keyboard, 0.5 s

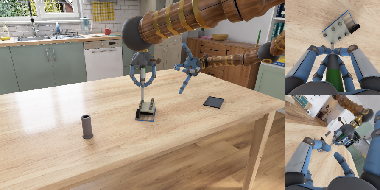R 228 331 1202, -71 0 -71, -71 0 71, 19, tips 0 -19 162, 146 0 157, 0 20 163, -146 0 158. L 3 378 1086, -1 100 -3, 0 -3 -100, 18, tips 0 19 176, 18 0 175, 0 -18 176, -19 0 175. Base. Camera 524, 0 38 93, 100 0 0

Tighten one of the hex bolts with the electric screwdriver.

L> a1 f1 x15
